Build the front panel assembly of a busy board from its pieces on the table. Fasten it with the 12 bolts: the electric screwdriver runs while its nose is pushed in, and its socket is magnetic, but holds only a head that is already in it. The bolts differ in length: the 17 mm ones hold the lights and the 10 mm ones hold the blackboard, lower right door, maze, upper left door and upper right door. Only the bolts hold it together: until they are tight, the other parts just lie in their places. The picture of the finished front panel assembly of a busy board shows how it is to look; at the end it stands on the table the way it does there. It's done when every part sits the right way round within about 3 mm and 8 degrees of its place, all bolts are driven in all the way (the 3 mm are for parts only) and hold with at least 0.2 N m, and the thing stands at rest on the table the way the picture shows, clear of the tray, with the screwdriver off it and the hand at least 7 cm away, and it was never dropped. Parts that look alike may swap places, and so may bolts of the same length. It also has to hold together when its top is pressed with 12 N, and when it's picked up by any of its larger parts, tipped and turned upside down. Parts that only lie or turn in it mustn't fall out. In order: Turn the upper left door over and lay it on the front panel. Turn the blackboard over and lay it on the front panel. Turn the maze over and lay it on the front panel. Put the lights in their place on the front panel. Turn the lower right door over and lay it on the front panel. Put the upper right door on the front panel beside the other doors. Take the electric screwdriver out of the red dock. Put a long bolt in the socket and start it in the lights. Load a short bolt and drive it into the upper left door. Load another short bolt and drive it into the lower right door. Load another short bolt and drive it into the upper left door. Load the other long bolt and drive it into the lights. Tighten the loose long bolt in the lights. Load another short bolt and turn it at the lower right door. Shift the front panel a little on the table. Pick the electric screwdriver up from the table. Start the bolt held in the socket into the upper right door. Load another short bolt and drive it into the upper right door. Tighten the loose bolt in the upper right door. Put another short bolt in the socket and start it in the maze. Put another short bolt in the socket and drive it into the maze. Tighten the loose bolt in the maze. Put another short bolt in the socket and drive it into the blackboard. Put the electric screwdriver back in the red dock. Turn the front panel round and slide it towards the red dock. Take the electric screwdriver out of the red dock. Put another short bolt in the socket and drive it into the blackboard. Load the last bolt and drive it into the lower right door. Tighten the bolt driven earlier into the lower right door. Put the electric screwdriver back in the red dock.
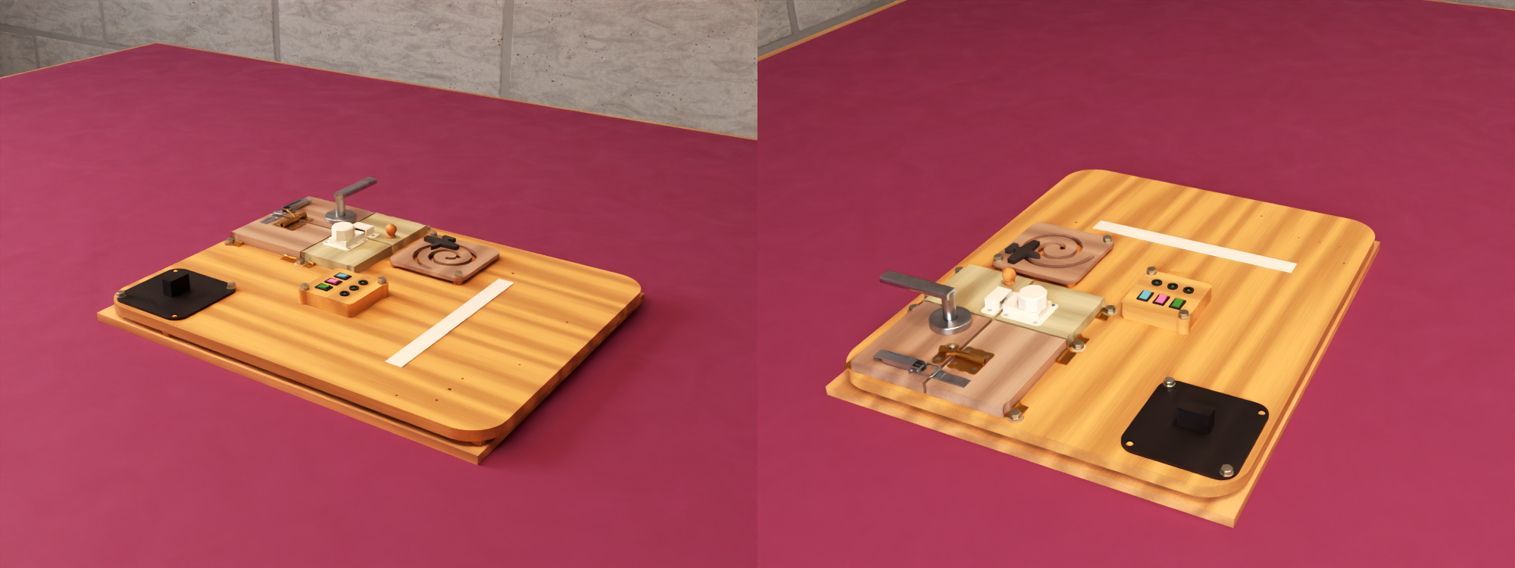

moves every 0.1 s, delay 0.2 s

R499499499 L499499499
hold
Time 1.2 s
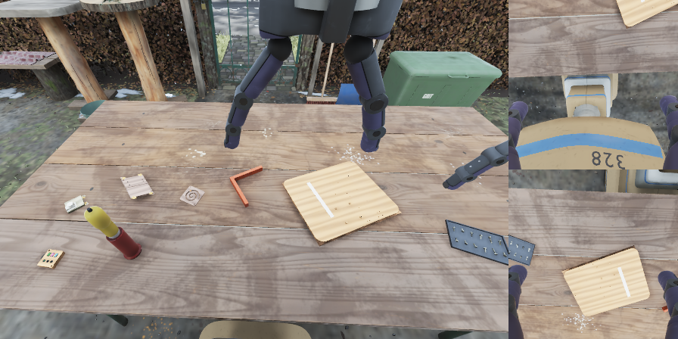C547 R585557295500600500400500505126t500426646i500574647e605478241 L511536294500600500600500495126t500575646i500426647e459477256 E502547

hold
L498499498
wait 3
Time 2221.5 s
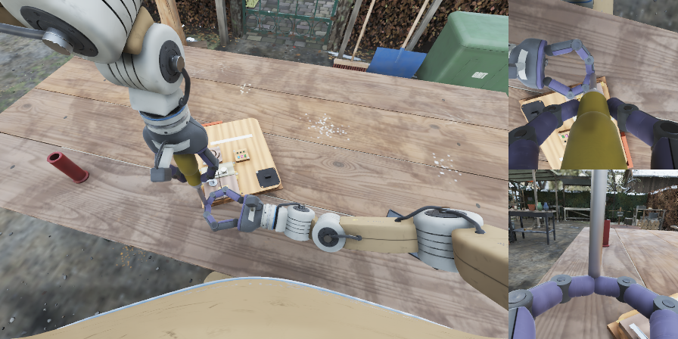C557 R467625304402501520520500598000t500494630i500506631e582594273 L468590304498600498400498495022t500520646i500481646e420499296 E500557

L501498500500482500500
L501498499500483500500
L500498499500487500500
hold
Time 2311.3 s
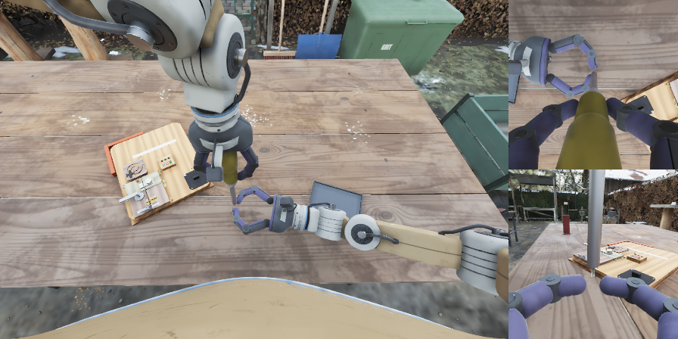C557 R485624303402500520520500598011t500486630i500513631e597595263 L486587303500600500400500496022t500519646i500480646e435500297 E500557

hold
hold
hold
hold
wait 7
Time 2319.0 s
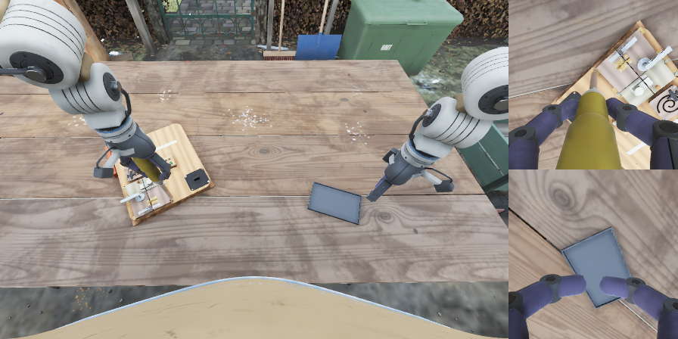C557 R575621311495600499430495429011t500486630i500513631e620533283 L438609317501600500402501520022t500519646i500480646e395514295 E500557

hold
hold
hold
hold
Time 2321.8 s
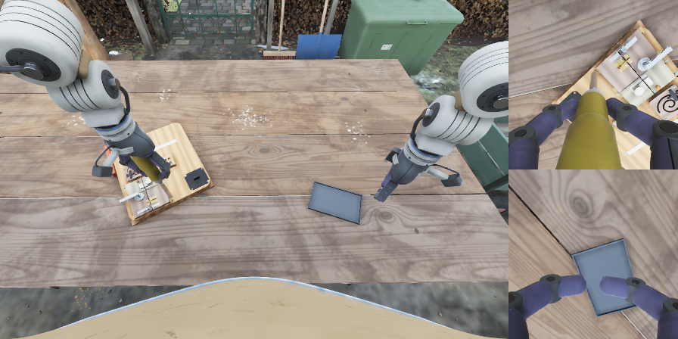C557 R577620311500600500435500424011t500486630i500513631e618528284 L438607317501600500402501520022t500519646i500480646e395513294 E500557

hold
hold
hold
hold
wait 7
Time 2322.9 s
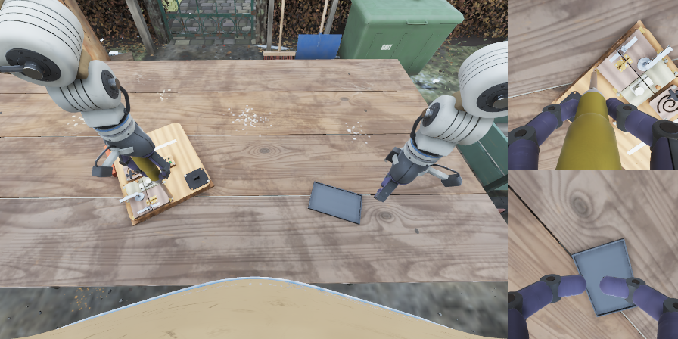C557 R577620311500600500435500424011t500486630i500513631e618528284 L438607317501600500402501520022t500519646i500480646e395513294 E500557

hold
hold
hold
hold
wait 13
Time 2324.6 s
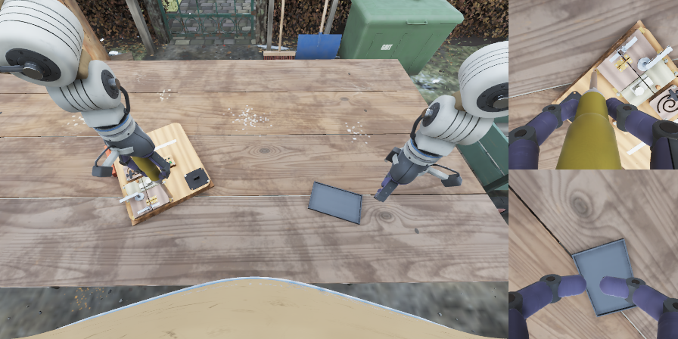C557 R577620311500600500435500424011t500486630i500513631e618528284 L438607317501600500402501520022t500519646i500480646e395513294 E500557

hold
L499499498
hold
L498500497
hold
L499501498
L500501499
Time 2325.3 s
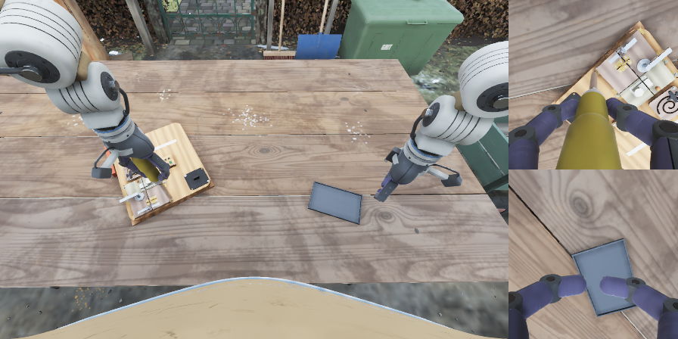C557 R577620311500600500435500424011t500486630i500513631e618528284 L438608316501600500402501520022t500519646i500480646e395513294 E500557

L500500499
hold
hold
hold
hold
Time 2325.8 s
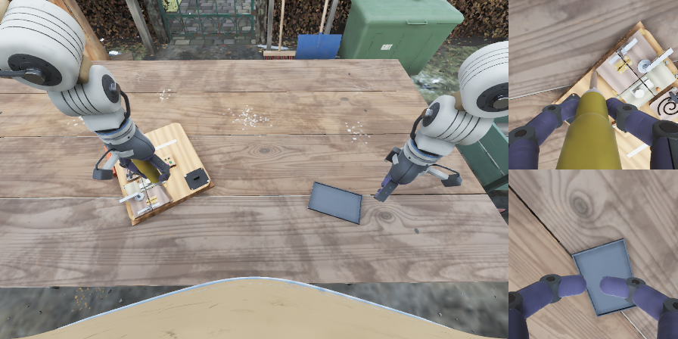C557 R577620311500600500435500424011t500486630i500513631e618528284 L438609316501600500402501520022t500519646i500480646e395514295 E500557

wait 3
L499499499
hold
L500499499
L501499499
L501499499t500469483
L500499500
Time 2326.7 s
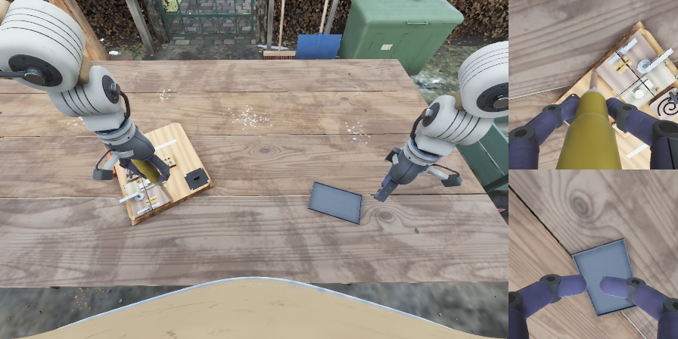C557 R577620311500600500435500424011t500486630i500513631e618528284 L438609316501600500402501520022t500519646i500480646e394514295 E500557

L498499500
L498499499
L498499498
L499499497
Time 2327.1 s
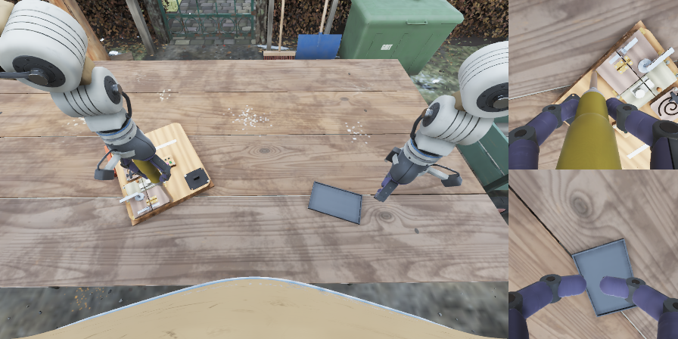C557 R577620311500600500435500424011t500486630i500513631e618528284 L438610316501600500402501520022t500519645i500480646e395514295 E500557

L500499497
L501499498
L501499498
L501499499
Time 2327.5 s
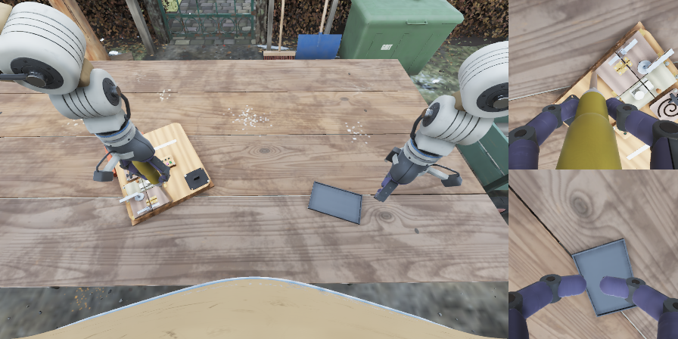C557 R577620311500600500435500424011t500486630i500513631e618528284 L438610316501600500402501520022t500519645i500480646e394515295 E500557

hold
L500499500
L500499500
L499499500
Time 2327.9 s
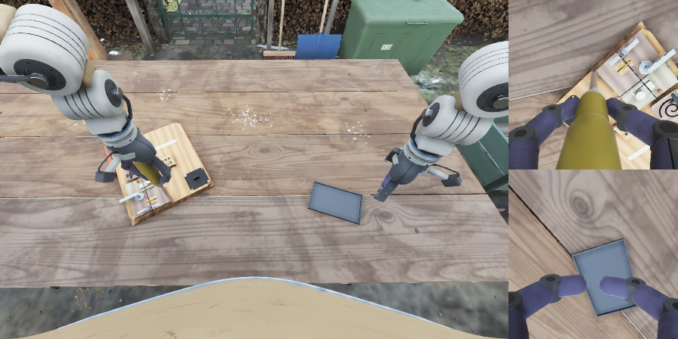C557 R577620311500600500435500424011t500486630i500513631e618528284 L438611316501600500402501520022t500519645i500480646e395515295 E500557

hold
hold
L499499498
hold
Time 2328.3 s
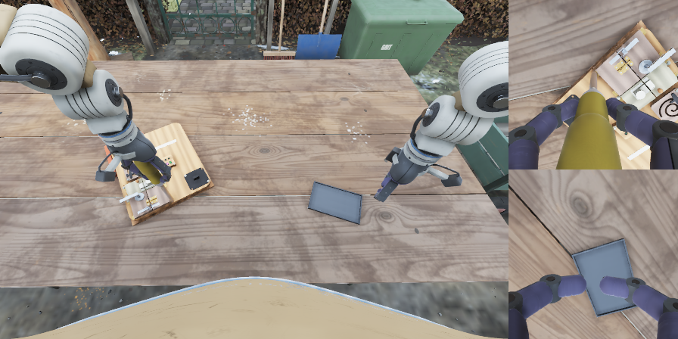C557 R577620311500600500435500424011t500486630i500513631e618528284 L438611316501600500402501520022t500519645i500480646e395515295 E500557

hold
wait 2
Le488548504
hold
hold
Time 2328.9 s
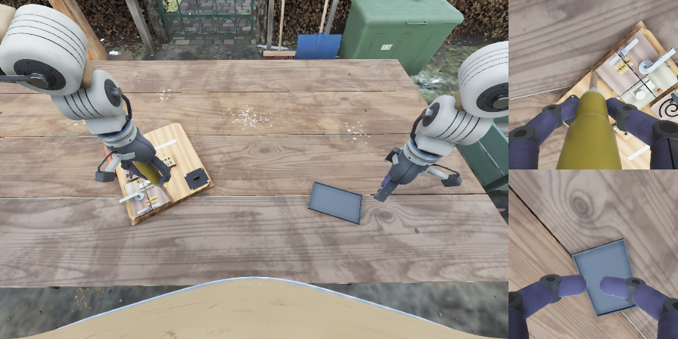C557 R577620311500600500435500424011t500486630i500513631e618528284 L438611316501600500402501520022t500519645i500480646e394515295 E500557

hold
R501499498
hold
hold
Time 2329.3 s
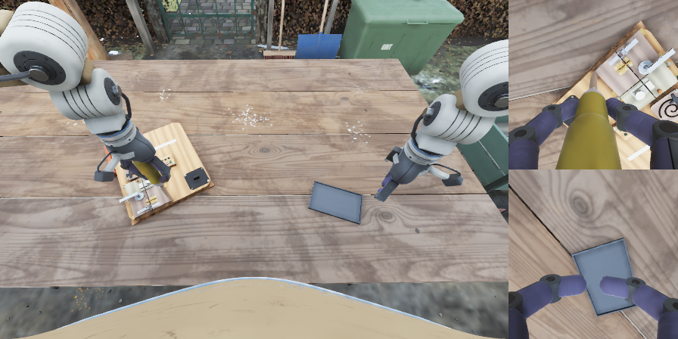C557 R577619311500600500435500424011t500486630i500513631e618527284 L438610316501600500402501520022t500518645i500480646e391527296 E500557

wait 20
L500499498
hold
hold
hold
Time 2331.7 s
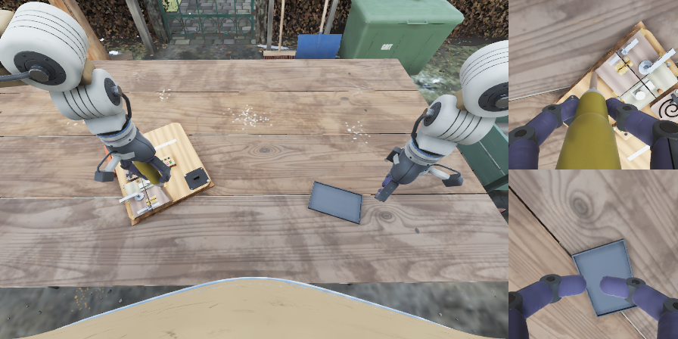C557 R578619311500600500435500424011t500486630i500513631e618528284 L438610316501600500402501520022t500519645i500480646e391527296 E500557

L500499499
hold
L500499500
L499499500
L498499499
L498499498
L499499497t500469484
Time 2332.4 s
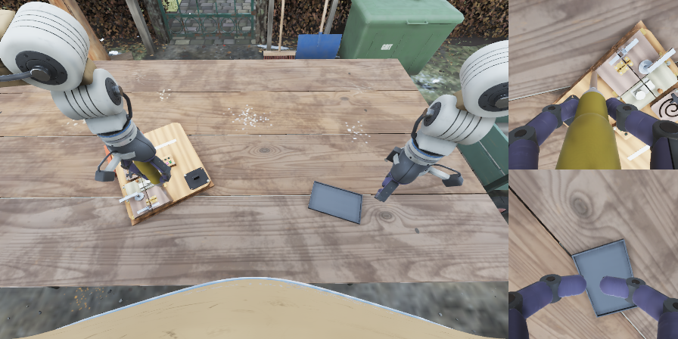C557 R578619311500600500435500424011t500486630i500513631e618528284 L438610316501600500402501520022t500518645i500480646e391527296 E500557

hold
L500498498
L501499498
hold
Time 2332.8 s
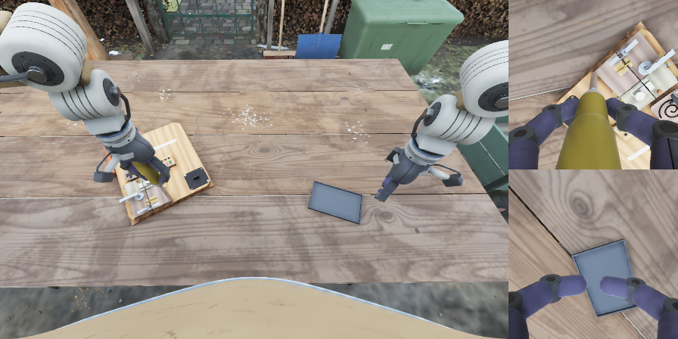C557 R578619311500600500435500424011t500486630i500513631e618528284 L438610316501600500402501520022t500518645i500480646e390527296 E500557

L501499499
L500498500
hold
L499499500
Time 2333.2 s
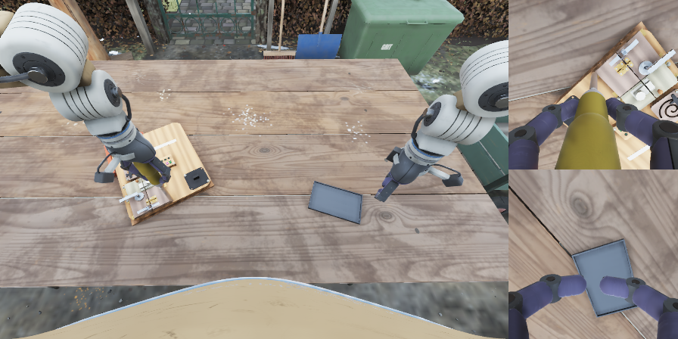C557 R578619311500600500435500424011t500486630i500513631e618528284 L438610316501600500402501520022t500519645i500480646e391527296 E500557

L499499499
hold
L500499498
hold
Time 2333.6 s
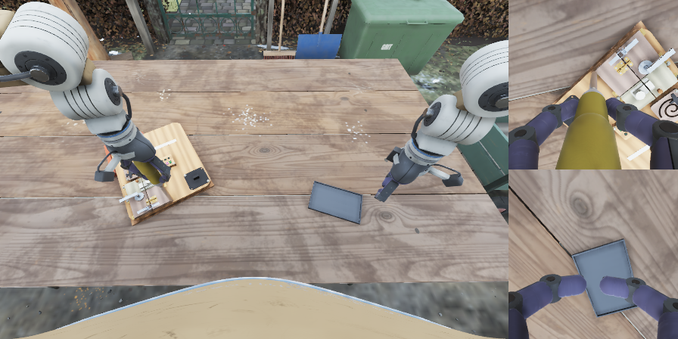C557 R578619311500600500435500424011t500486630i500513631e618528284 L438610316501600500402501520022t500518645i500480646e391527296 E500557

hold
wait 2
Le499512501
hold
hold
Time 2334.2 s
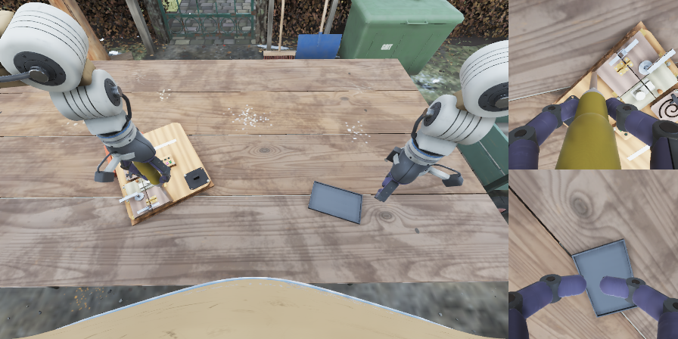C557 R578619311500600500435500424011t500486630i500513631e618528284 L438610316501600500402501520022t500518645i500480646e391527296 E500557

L499499499
hold
L500499499
hold
L499499499
hold
